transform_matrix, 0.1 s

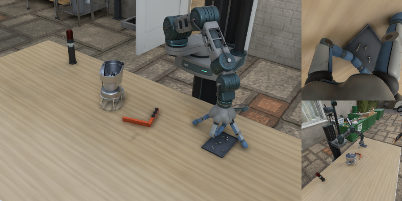R 453 332 1, 0 0 -100, 100 -3 0, 0, tips 0 -9 127, 121 0 141, 0 9 128, -121 0 141. Base. Camera 1530 742 888, -68 -49 -54, -60 80 3
matrix: 0.030 1.000 0.001 0.453 1.000 -0.030 0.002 0.332 0.002 0.001 -1.000 0.001; gripper: 0.000; thumb: 0.000 -0.009 0.127; index: 0.121 0.000 0.141; middle: 0.000 0.009 0.128; ring: -0.121 0.000 0.141
base: 0.000 0.000 0.000

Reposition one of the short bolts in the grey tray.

matrix: 0.030 1.000 0.001 0.451 1.000 -0.030 0.002 0.332 0.002 0.001 -1.000 -0.005; thumb: 0.000 -0.008 0.127; middle: 0.000 0.008 0.127
